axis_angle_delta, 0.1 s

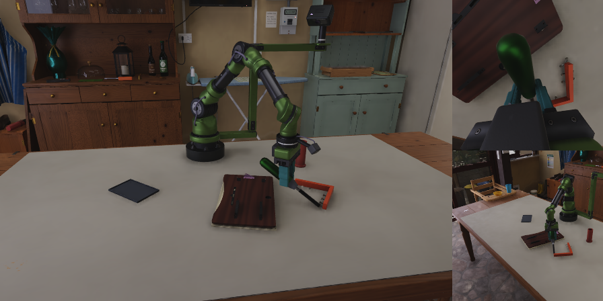R 423 226 70, -5 6 -100, -75 65 8, 32. Camera 1257 -93 507, -92 14 -36, 15 99 0

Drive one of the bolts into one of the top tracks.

position: 0.1 0.1 0.2; rotation: 0.67 -0.46 0.58 0.2; gripper: 2.2
